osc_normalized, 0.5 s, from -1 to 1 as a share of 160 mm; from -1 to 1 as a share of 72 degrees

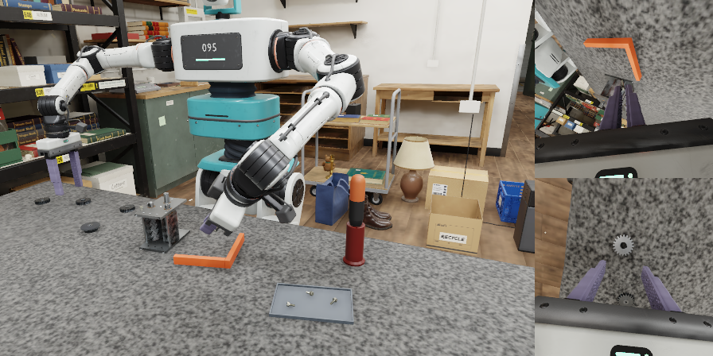R 346 -446 55, 0 0 -100, 98 17 0, 70. L 497 213 116, -31 -68 -66, 87 7 -48, 8. Base. Camera 1062 647 451, -84 -44 -32, -45 89 -3

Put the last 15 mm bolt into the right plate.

[0.000, 0.000, 0.000, 0.000, 0.000, 0.000, -0.09, -0.028, -0.644, 0.231, -0.408, -0.195, -0.194, 0.99, 0.000, 0.000, 0.000]
